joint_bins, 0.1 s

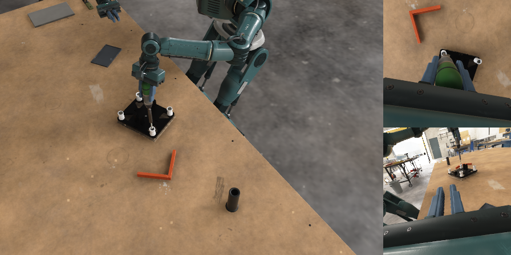R joints 26 63 -34 74 -21 85 -102, 441 -311 161, 9 100 0, 100 -9 0, 13. L joints 100 41 -87 70 -98 93 54, 607 311 261, 24 11 -96, 43 -90 0, 33. Torso joints 344. Base. Camera 987 1182 1256, -34 -52 -78, -83 55 0

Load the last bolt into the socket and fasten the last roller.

128 128 128 128 128 128 128 29 127 129 128 129 128 127 129 1 128 128 128 128
